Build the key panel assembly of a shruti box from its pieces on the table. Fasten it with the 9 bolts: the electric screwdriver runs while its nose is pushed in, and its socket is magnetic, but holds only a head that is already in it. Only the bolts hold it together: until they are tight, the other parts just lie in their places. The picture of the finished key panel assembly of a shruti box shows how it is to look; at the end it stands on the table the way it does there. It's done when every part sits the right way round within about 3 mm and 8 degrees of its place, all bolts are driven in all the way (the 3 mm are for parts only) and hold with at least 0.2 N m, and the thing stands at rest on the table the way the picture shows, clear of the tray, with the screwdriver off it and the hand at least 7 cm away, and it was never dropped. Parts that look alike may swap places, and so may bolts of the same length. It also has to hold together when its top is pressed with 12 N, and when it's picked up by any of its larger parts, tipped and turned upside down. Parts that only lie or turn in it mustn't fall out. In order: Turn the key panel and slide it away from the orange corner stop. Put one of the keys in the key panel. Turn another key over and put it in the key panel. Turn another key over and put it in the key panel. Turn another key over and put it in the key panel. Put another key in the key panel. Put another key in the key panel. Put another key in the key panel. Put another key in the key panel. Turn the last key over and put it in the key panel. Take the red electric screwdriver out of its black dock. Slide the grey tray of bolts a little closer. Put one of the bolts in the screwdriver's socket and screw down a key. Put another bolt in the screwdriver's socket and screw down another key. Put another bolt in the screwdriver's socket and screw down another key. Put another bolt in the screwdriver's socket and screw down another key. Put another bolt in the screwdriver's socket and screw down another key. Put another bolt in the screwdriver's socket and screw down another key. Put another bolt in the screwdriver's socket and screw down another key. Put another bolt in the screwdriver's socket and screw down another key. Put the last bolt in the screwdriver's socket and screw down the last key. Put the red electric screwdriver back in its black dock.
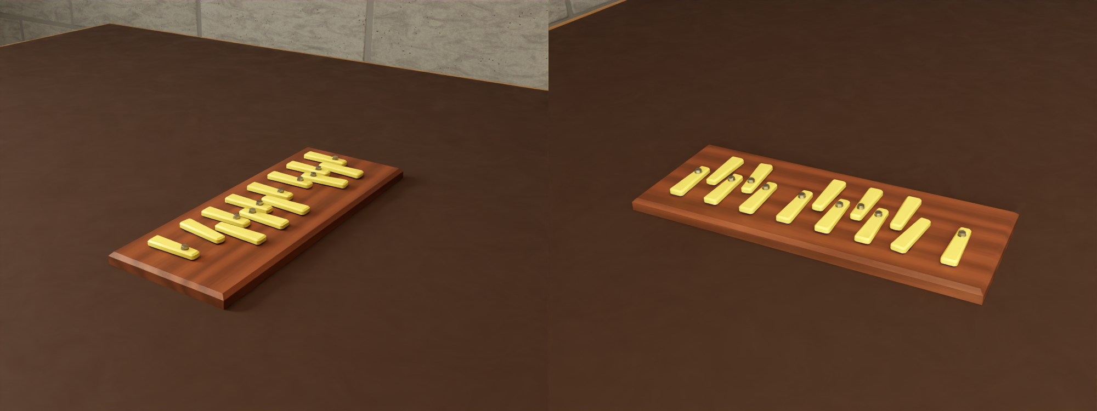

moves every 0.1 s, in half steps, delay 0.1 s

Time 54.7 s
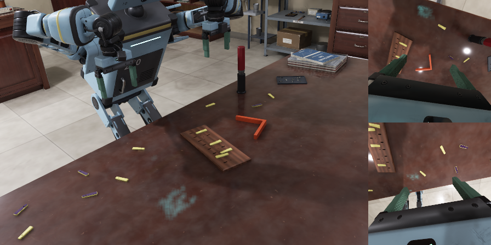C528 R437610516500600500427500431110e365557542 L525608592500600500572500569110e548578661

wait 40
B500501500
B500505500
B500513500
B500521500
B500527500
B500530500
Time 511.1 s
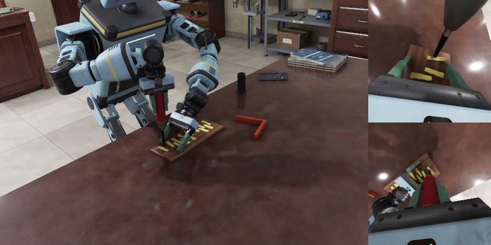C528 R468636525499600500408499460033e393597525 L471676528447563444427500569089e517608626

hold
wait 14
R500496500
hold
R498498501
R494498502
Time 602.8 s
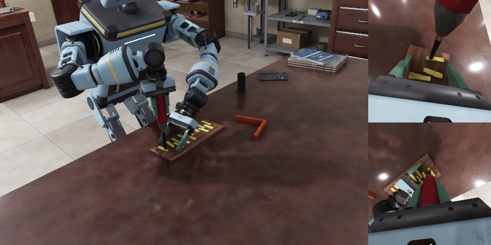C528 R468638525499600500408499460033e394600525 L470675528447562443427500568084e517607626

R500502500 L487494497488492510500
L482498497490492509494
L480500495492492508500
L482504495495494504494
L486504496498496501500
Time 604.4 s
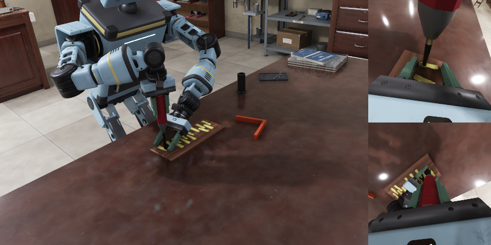C528 R468638525499600500408499460033e394600525 L464675526448553433421500561061e518612628

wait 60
L500500500500500500494
hold
L500500500500500500494
hold
L500500500500500500494
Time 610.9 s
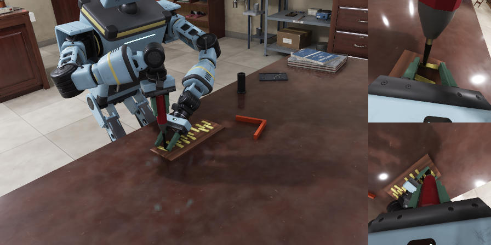C528 R468638525499600500408499460033e394600525 L464675526448553433421500561049e518612628

hold
hold
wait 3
L500500500500502500500
hold
L500500500500504500500
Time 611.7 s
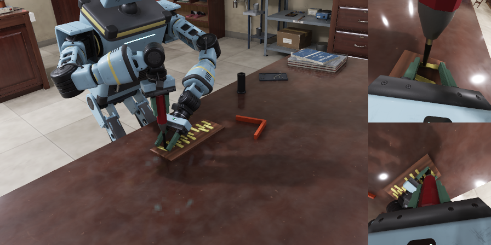C528 R468638525499600500408499460033e394600525 L465675526448553433421500562049e518612628

L500500500500508500500
L501500502500510500500
L501500502500510500500
L500500500500508500500
L500500500500508500500
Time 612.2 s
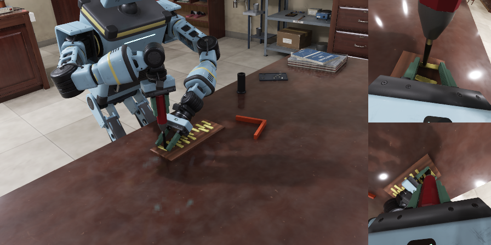C528 R468638525499600500408499460033e394600525 L465675527443553437426500567049e518615628

L500500500500508500500
L500502500500506500500
L498504501
hold
L500504500
L501506502
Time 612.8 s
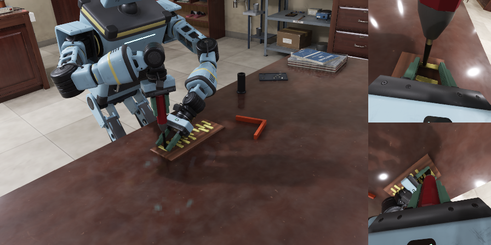C528 R468638525499600500408499460033e394600525 L465675527440552440429500571049e517617628

hold
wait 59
R500504500
R500506500
hold
R499506498
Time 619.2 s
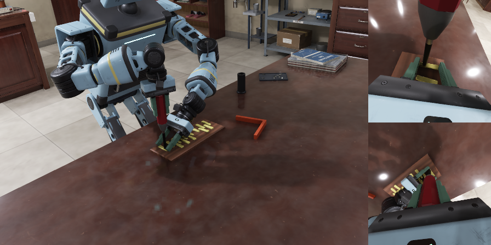C528 R468638525499600500408499460033e394600525 L465675527440552440429500571049e517617629

R499508498
hold
hold
hold
hold
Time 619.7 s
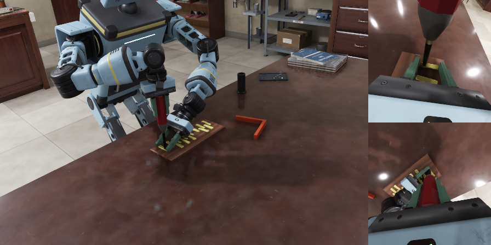C528 R468639525499600500408499460033e393600525 L465675527440552440429500571049e517617629

hold
hold
R500506500
hold
hold
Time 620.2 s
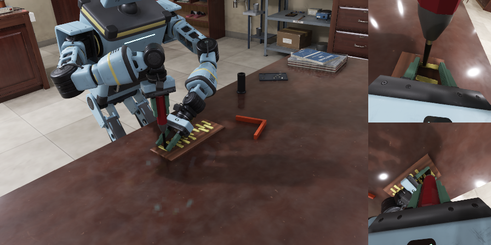C528 R468639525499600500408499460033e393600525 L465675527440552440429500571049e517617629

hold
hold
R502506499
hold
R500506500
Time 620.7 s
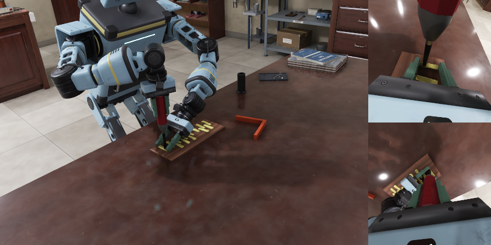C528 R468639525499600500408499460033e394600525 L465675527440552440429500571049e517617629

R499506498
hold
hold
hold
hold
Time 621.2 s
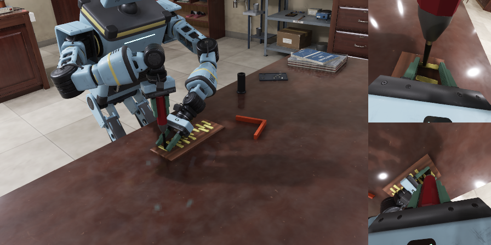C528 R468639525499600500409499460033e394600525 L465675527440552440429500571049e517617629

hold
hold
hold
Re505528503
hold
hold
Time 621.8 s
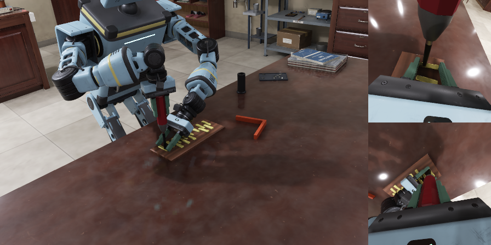C528 R468639525499600500408499460033e394602525 L465675527440552440429500571049e517617629

hold
hold
hold
hold
hold
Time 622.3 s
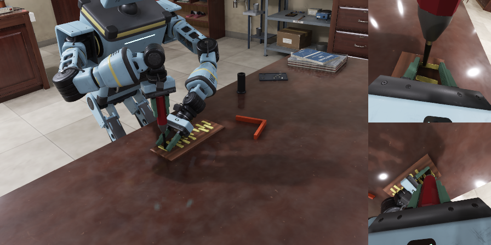C528 R468639525499600500408499460033e394604525 L465675527440552440429500571049e517617629

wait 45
R500504500 L500506500502500499490
R500500500e498494499
R499496498
R501488498e498480499
R501482498
R502474499e500472500
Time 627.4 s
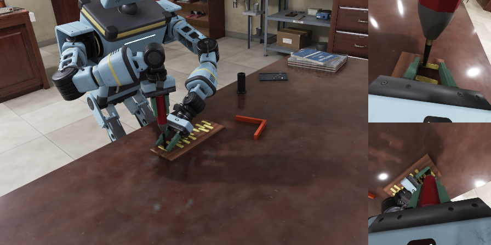C528 R468638525499600500408499460033e394602525 L465675527440552440429500571048e517617628

R500478500
R500484500e498478499
R500492500 L500506500502500499516
hold
hold
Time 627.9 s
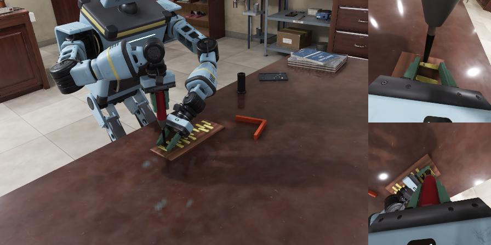C528 R469634525499600500408499460033e394596525 L465675527440552440429500571048e517617628

hold
hold
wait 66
R502498501 L501502502
R505496505 L504498505
R509492510 L507486509
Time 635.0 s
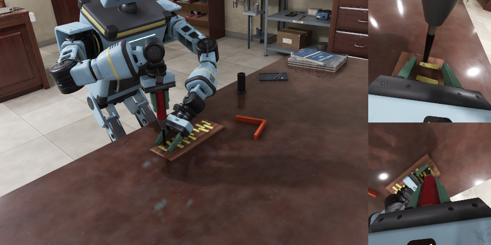C528 R469634525499600500408499460033e394596525 L465675527440553440430500571064e517617628

R515486517e515486502 L511470511
R523482523 L514456515501502498503
R527480528e527480507 L514442515505506495500
R529480529 L510426514510510491493
R529480529e527472509 L506418513515516486500
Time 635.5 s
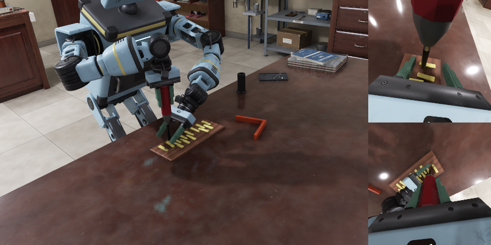C528 R474631529499600500408499460033e399593526 L468666530440555442431500572067e522607630

R527484530e527470509 L507420519517518481494
R532488539 L512422521518520476500
R536498548 L522436533522524469500e476402490
R540500553e549492518 L534460547526524466500
R531506543 L518478534525520472500
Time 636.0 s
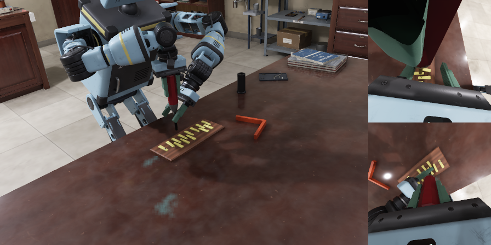C528 R480624535501600501407502463033e405587528 L475649537441567455441502581058e526587633

R518506528 L499488511
L485498498518508483503
L481496493516508483503
R509512518 L482496495517508485495
hold
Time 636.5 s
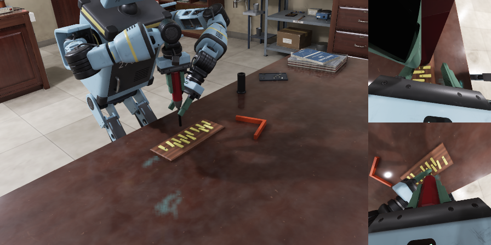C528 R483623538501600502407502462033e408586529 L479646542443572460446503584061e528582635

hold
R509510516
hold
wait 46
L482496495518508484506
L482496497
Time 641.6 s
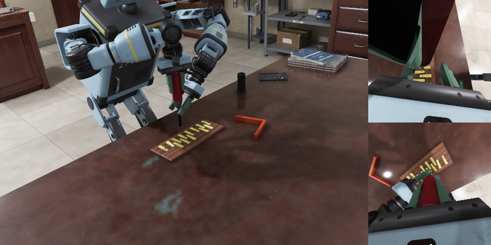C528 R483623539501600502407501462033e409586529 L479646542443571460446503584056e528582635

L485498500
L490500503
L498502507
L505502511
L514502515
